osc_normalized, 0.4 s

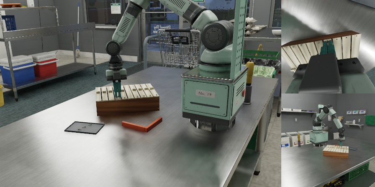R 437 107 96, -11 12 -99, 75 66 -1, 6. Camera -332 1118 513, 51 -80 -31, -85 -53 -3

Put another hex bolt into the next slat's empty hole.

[0.003, 0.008, 0.002, 0.000, 0.000, 0.000, 1.00]
